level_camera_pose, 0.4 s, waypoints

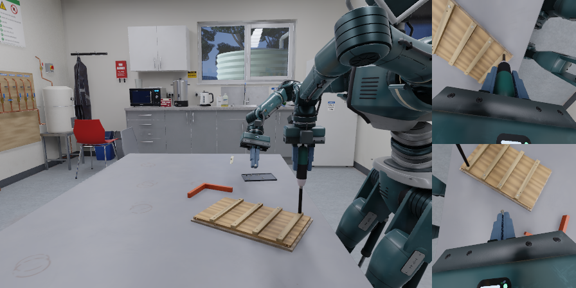R 143 279 1025, -9 79 -61, -97 -21 -14, 2. L 256 228 813, 0 100 1, 100 0 -8, 30. Base. Camera 404, 0 19 98, 100 1 0
R536570506491579439403479486002 L564557453500600501600500492030 B500500500

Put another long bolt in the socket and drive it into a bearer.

R536570506491579439403479486000 L564558453500600501600500492000
